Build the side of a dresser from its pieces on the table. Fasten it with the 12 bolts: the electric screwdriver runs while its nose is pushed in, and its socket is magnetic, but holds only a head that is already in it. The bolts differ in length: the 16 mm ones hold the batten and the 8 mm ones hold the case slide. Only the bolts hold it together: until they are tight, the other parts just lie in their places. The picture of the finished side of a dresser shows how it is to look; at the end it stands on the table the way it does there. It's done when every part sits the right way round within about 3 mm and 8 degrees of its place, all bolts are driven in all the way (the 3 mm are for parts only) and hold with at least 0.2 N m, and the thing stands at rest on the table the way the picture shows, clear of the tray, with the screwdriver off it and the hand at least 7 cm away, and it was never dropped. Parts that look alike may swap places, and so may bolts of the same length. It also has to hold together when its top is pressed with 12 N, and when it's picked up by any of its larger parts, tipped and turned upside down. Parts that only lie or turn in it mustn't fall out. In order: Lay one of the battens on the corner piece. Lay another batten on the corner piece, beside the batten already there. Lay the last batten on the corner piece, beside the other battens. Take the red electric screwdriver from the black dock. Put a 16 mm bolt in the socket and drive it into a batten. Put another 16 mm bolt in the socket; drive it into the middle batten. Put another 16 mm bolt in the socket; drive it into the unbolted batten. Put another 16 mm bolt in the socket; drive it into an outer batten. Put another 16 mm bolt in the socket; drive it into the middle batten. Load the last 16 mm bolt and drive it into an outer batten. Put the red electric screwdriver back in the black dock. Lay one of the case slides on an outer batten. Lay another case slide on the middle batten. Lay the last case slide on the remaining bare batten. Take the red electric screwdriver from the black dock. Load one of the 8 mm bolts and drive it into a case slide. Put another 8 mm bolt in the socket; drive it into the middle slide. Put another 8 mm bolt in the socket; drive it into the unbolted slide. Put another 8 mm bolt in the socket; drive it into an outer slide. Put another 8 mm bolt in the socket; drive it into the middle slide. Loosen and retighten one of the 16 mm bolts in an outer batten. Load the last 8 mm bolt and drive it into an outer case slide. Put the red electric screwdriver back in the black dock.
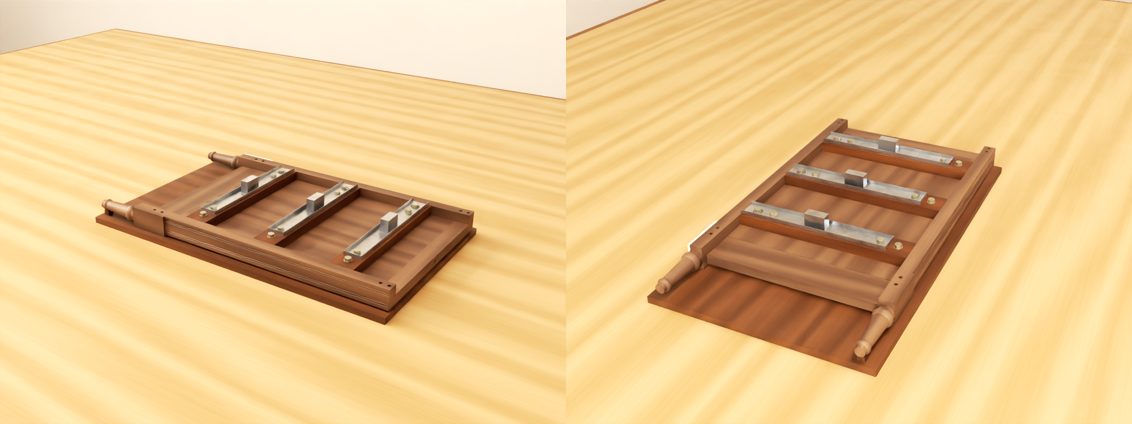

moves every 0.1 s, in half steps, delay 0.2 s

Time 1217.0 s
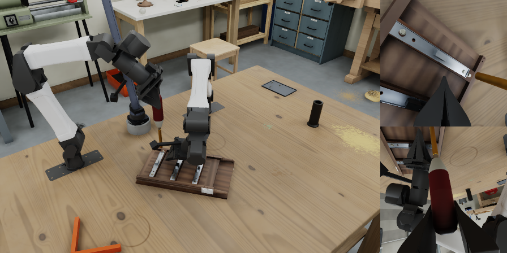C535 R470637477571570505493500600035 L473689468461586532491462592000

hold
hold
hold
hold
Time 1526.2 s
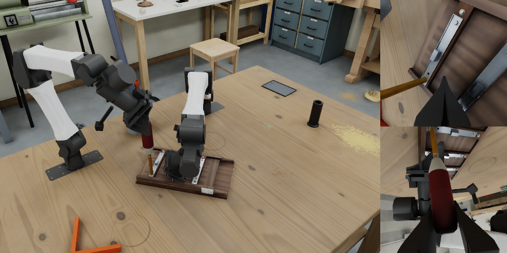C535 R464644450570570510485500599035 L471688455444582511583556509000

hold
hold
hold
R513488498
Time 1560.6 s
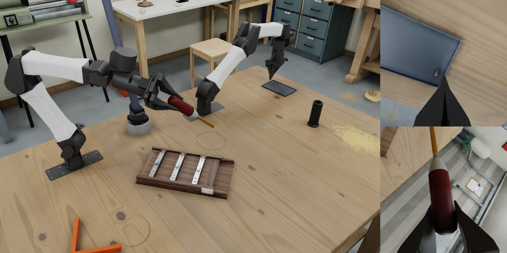C535 R488626460594526477535437569035 L598690627501600500423500564000

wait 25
L499504501
L496510504499498501500
L497512503
L500510503
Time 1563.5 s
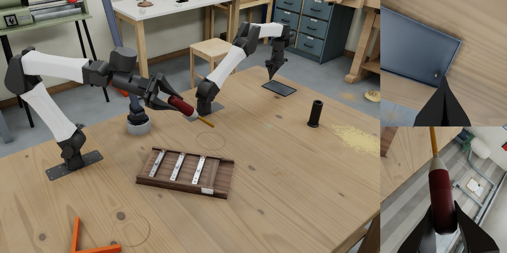C535 R488626460594526477535437569035 L598691626501600500423500564000

L500508503
L499508501
hold
L500504500
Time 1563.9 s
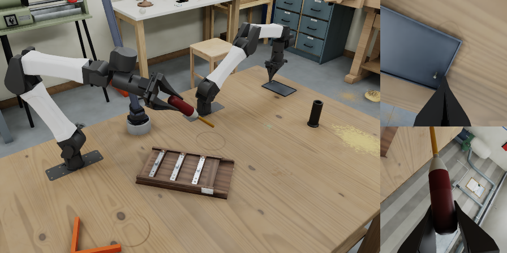C535 R488626460594526477535437569035 L598693627500600500423500563000

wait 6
L500500500
L501498501
L503498500
L506498497
L506500497
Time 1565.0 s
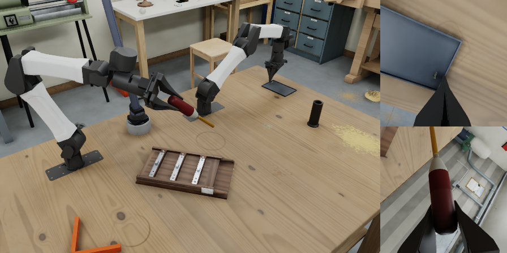C535 R488626460594526477535437569035 L598693627500600500423500563000

L506502494
L507500493
L506500491
L506500494
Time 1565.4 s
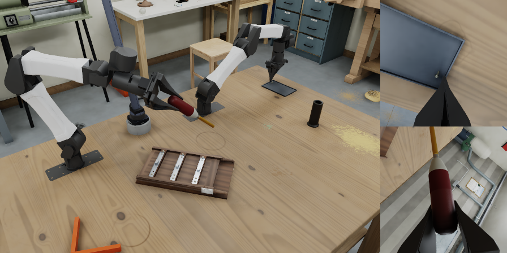C535 R488626460594526477535437569035 L599693627500600500422500563000

L506500494
L506500494
L503498497
L499496501
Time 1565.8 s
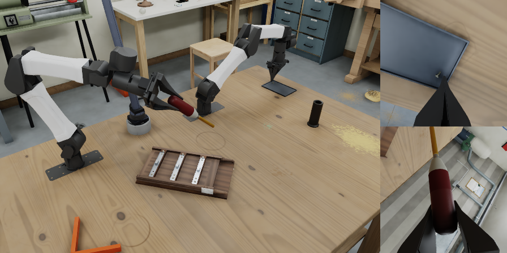C535 R488626460594526477535437569035 L600692625500600500422500563000

L497492503
L494488503
L494488503
hold
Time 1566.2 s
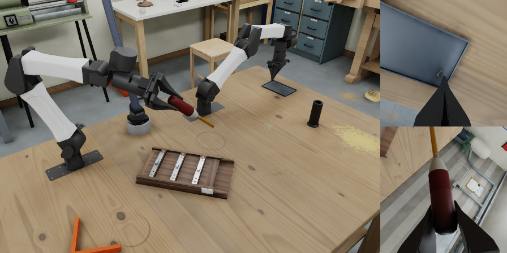C535 R488626460594526477535437569035 L600691625500600500422500563000

hold
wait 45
L500498500500502500500
L500496497500508500500
L501492496500520500514
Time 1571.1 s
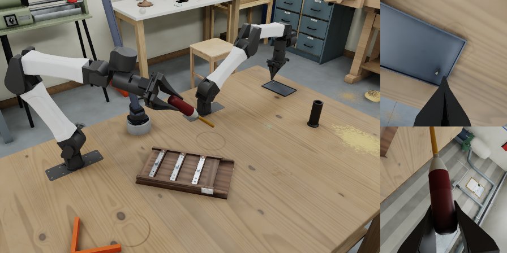C535 R488626460594526477535437569035 L600690626500600500422500563000

L503492491499542501509
L508494489500562503500
L510502490500570503500
L510510493500564500504
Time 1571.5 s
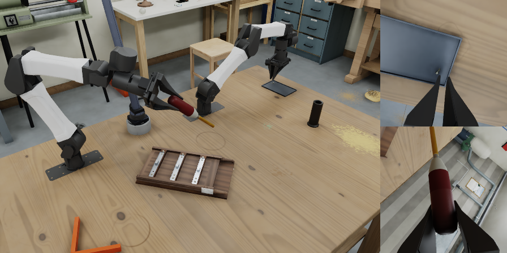C535 R488626460594526477535437569035 L600689625501600500435500576008

L507512496500546500500
L504510499500524500500
L500506500500510500500
L500500500
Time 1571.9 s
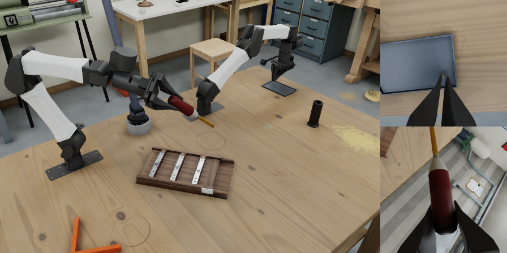C535 R488626460594526477535437569035 L602691623501600500467500594008

hold
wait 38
L501502501
L503506503
L503508503
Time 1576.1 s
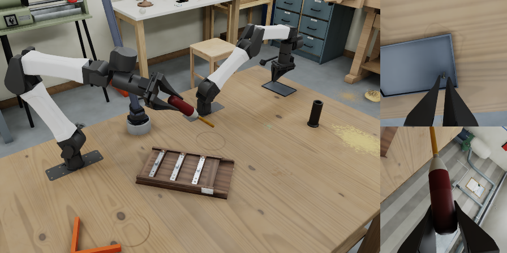C535 R488626460594526477535437569035 L602691623501600500469500595012

L501508501
L501506501
hold
hold
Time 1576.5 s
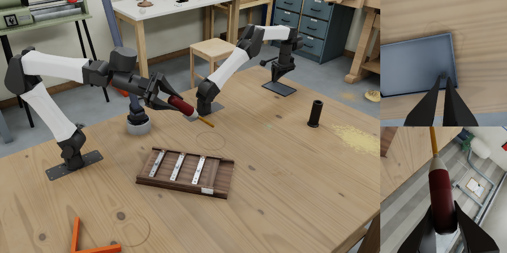C535 R488626460594526477535437569035 L602692623501600500469500595012

L500502500
hold
L500502500
hold
hold
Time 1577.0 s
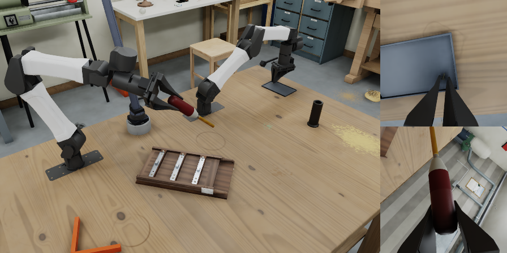C535 R488626460594526477535437569035 L602693623501600500469500595012

hold
L500502500
L500504500
L500506500
L500508500
L500508500
L500508503
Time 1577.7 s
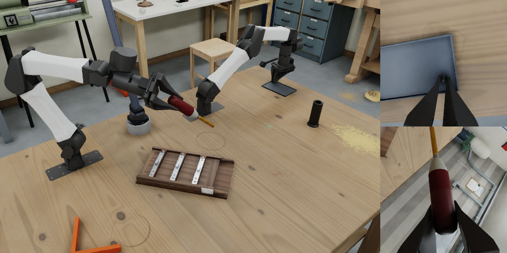C535 R488626460594526477535437569035 L602694623500600500469500595012

L500508503
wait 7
L503502500
hold
hold
L503502503500500500497
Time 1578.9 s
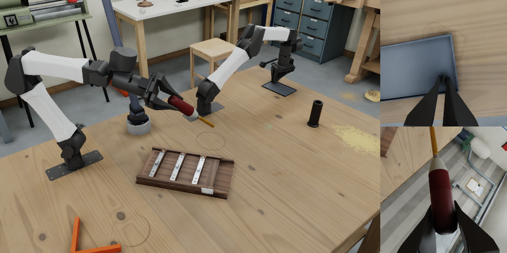C535 R488626460594526477535437569035 L602694623501600500469500595012

hold
L503502500500500500497
hold
hold
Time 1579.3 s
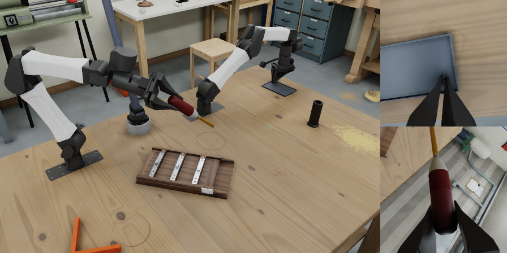C535 R488626460594526477535437569035 L602694624500600500469500595008

hold
hold
L501502501500500500508
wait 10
L500496500
L501490499500508500500
L503488497499532501500
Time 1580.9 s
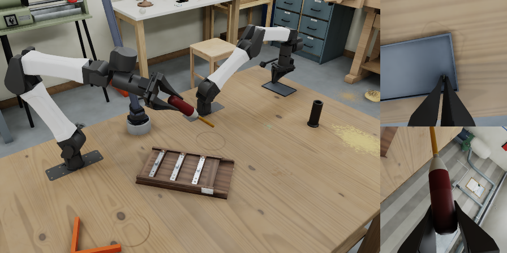C535 R488626460594526477535437569035 L602694624500600500469500595006

L503490497500558503500
L504494496500578503500
L506496494500588503500
L504498496500588503500
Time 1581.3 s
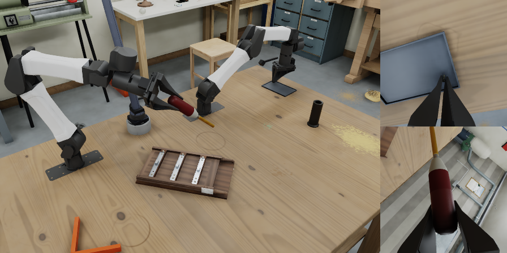C535 R488626460594526477535437569035 L602692624500600500487500599006

L504498496499584501500
L504500496499578501500
L504500496500572503500
L501502496500564503500
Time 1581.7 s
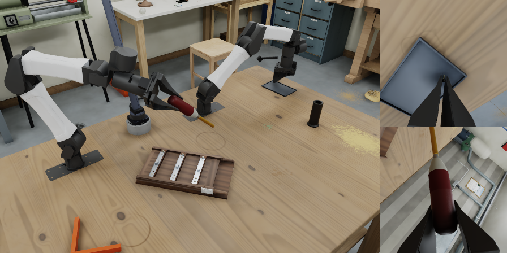C535 R488626460594526477535437569035 L603692622500600500542500591006

L501506496500556500500
L503510497500536500500
L503512500500516500500
hold
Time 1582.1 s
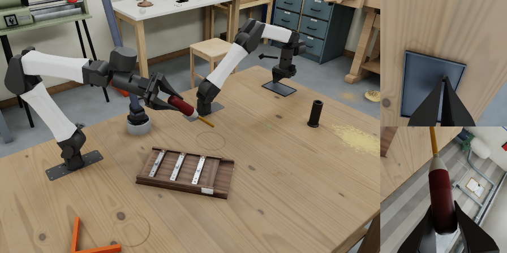C535 R488626460594526477535437569035 L603693622500600500577500564006

L500504500500502500500
hold
L501502499500502500515
L501502499500500500505
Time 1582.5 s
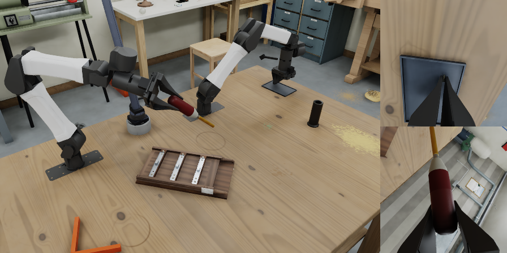C535 R488626460594526477535437569035 L603694622501600500581499559006

hold
L497502497499500501500
hold
L497502497
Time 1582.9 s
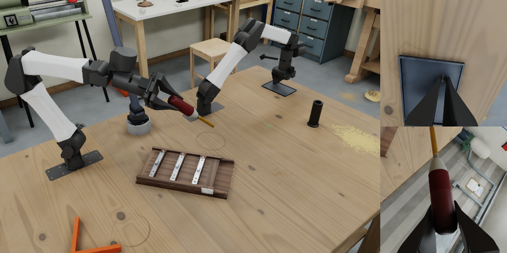C535 R488626460594526477535437569035 L604694622501600501581499559011

hold
hold
hold
hold
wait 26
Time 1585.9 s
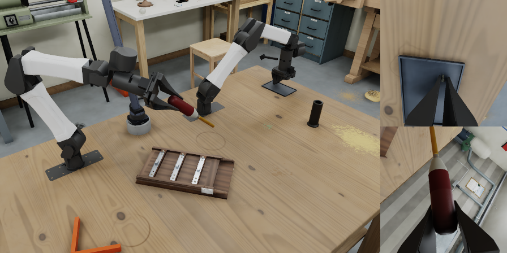C535 R488626460594526477535437569035 L604694622501600501581498559011

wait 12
L499500499
L499496499
L499492499500498500500
L497486497500490500500
L493482499499476499500
L483480497500454497500
L473484493500432497500
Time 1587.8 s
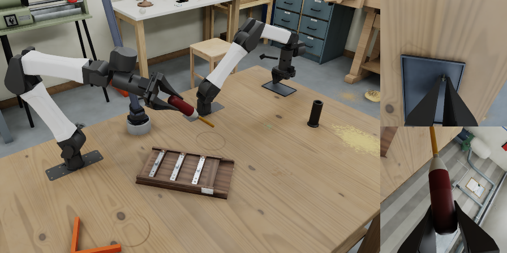C535 R488626460594526477535437569035 L603693622501600501580499560011

L466490489501408496500
L466494486501394496500
L470498482501386496500
L478498479500386494500
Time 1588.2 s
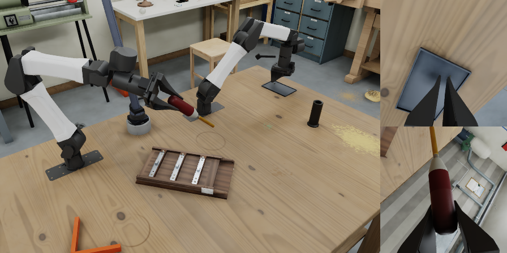C535 R488626460594526477535437569035 L599690620501600501549499587011

L486496478500384494500
L494496480500380497500
L501498484500376497500
L508500489501376496500
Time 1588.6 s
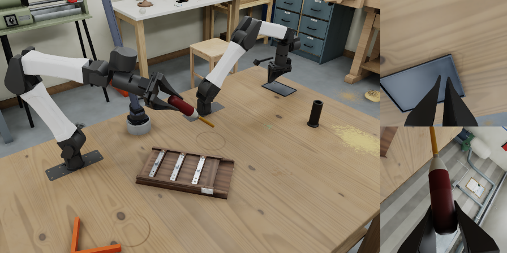C535 R488626460594526477535437569035 L595689617501600501476499597011

L511500494501380496500
L516500501501384496503
L521498507501384496500
L523498514501386496497
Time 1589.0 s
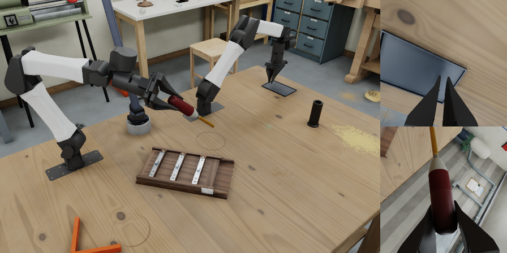C535 R488626460594526477535437569035 L596689614500600500413500550011

L523498522501388496500
L519502529501396496500
L515506531501416496500
L510510527500438497500
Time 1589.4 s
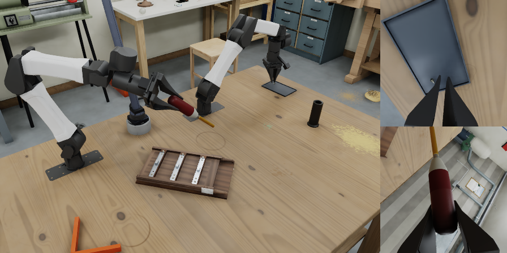C535 R488626460594526477535437569035 L600689617499600500403499476011

L506512520500464497500
L502512513500482500500
L500510506500494500500
hold
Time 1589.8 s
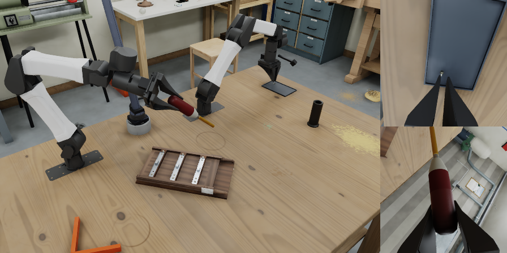C535 R488626460594526477535437569035 L602690622500600500422500437011

hold
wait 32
L500504503
L497510506
L499512504
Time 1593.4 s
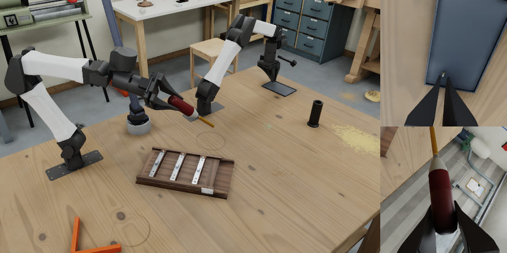C535 R488626460594526477535437569035 L602691622500600500424500435011

L500512503
L500512503
L500512503
hold
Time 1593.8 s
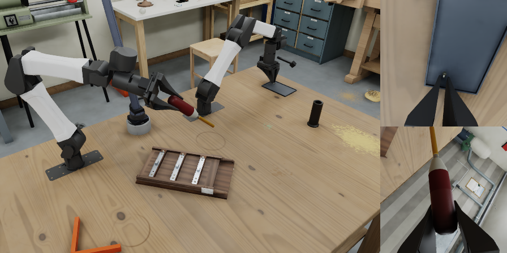C535 R488626460594526477535437569035 L602693623500600500424500435011

hold
hold
hold
hold
hold
hold
hold
L500502500
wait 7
L500502500500500500495
hold
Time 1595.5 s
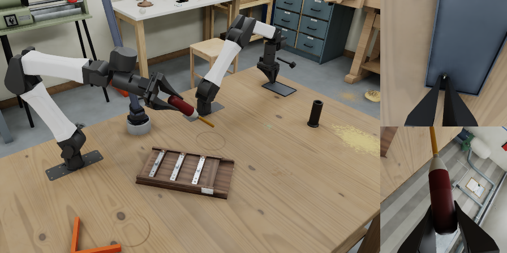C535 R488626460594526477535437569035 L602694623500600500424500435011

L500502503500500500497
hold
L503502503501500499504
hold
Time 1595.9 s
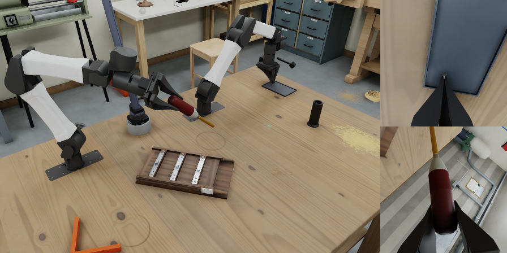C535 R488626460594526477535437569035 L601694623500600500424500435002

R500500500500500500500 L500500500500500500500
hold
hold
hold
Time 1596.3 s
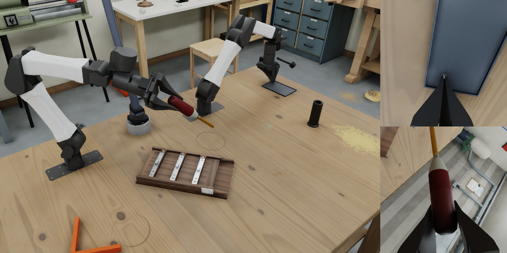C535 R488627460593528477536438569035 L602694623500600500424500435002

hold
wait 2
L500500500500500500497
hold
hold
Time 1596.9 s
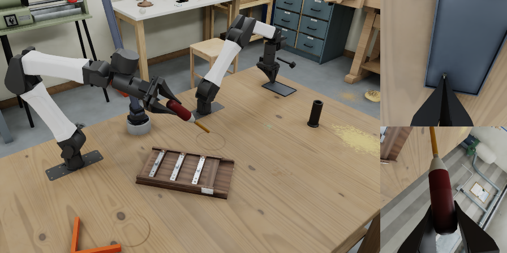C535 R487630460592533477539439570035 L602694623500600500424500435002

L499502501500500500507
hold
L500500500
hold
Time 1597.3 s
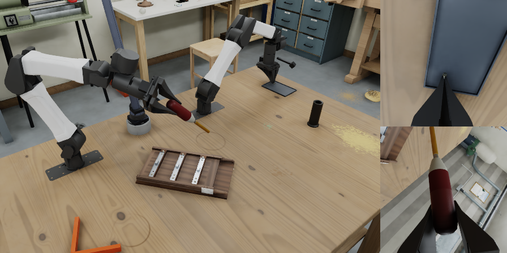C535 R487630460592533477539439570035 L602694623500600500424500435002

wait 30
R516466501 L500496500
R520468503 L499492501
R534472508500500480500 L500480494500502500500
R554476519500498477500 L501468482499504499500
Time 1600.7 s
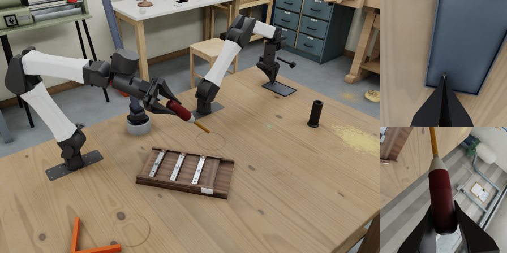C535 R487631460592533477539440570035 L602693623500600500424500435002

R571482530500498475500 L504460467497508497500
R578486540500498475500 L511458449496514496500
R573488540501498476500 L514462425496520496500
R559484534502498477500 L516468404494526494500
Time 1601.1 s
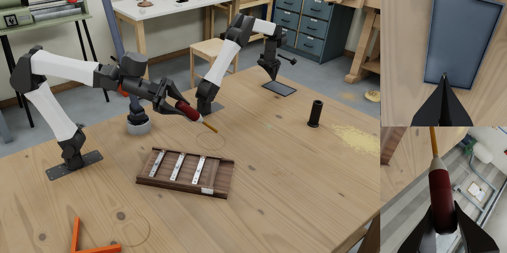C535 R495633464593529478536439571035 L602688620501600499422500438002

R539476523 L514472388493530493500
R523468511503500480500 L508474380491532492500
L501476378491532492500
R514462500 L495478381490532493500
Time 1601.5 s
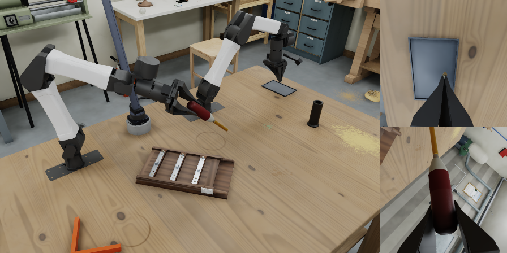C535 R503637471594526480532439572035 L605681601505600495412502452002

L488480386490532493500
L480484386490532493500
L473484390491532494500
L470484396491532494500
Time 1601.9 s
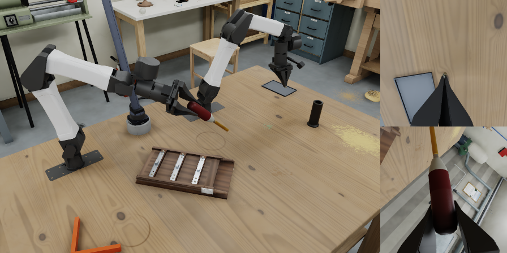C535 R503638470595526480532439572035 L604677578508599487404504471002

L466486400491530494500
L459488402491530494500
L453492402490532493500
L449496403489534495500
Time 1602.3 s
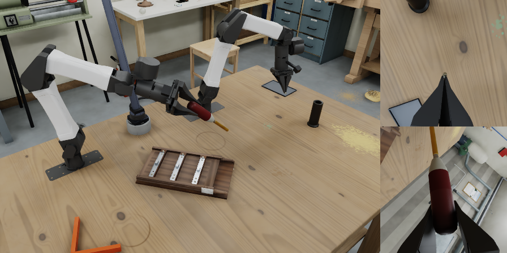C535 R503638470595526480532439572035 L598673559509598480401507490002

L448500399489534495500
L445502393489534495500
L445502393489534495500
L446504400489532497500
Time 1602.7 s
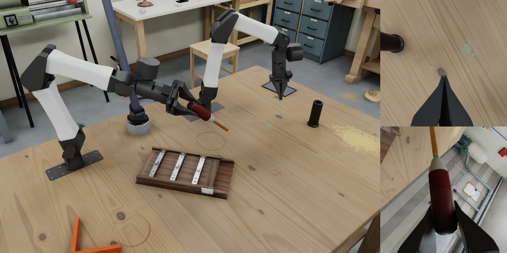C535 R503637470595526480532439572035 L589672540508596472401512511002

L445506405489532497500
L436506402487534499500
L428508402487536499500
L421508412489534500500
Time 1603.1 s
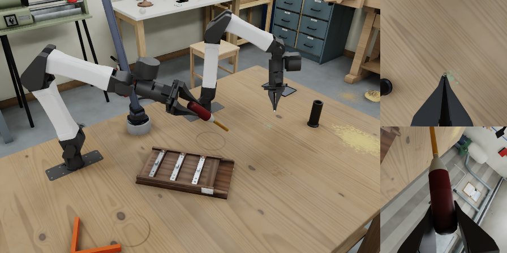C535 R503637470595526480532439572035 L578673520503593464406516532002

L414508419487534502500
L410506426487534502500
L406506434487536502500
L400506442489536503500
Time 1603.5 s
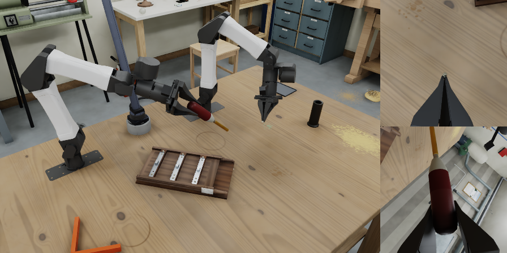C535 R503637470595526480532439572035 L563674504494590457416519551002

L402504452489532503500
L410498463490526504500
L425492471494520503500
L439488477496514501500
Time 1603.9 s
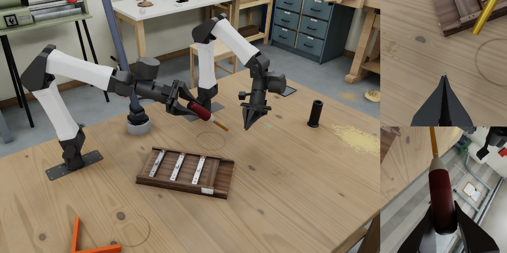C535 R503637471595526480532439572035 L544675493483586453429523567002

L454488481
L472490486
L486494492
hold
